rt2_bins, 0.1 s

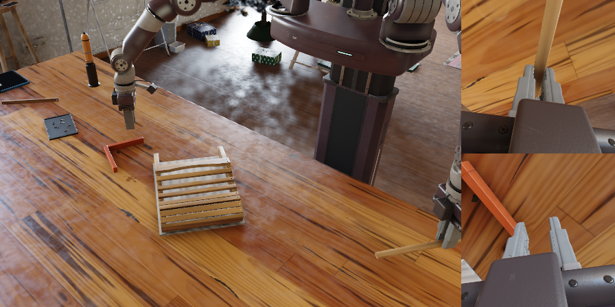R 474 -499 58, 1 0 -100, -66 -76 0, 30. L 386 496 136, -3 2 -100, -59 -81 0, 13. Base. Camera 1185 587 825, -61 -54 -58, -67 74 0

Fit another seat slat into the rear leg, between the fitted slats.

0 128 128 128 128 128 128 174 128 127 128 128 128 128 255 131 118 128
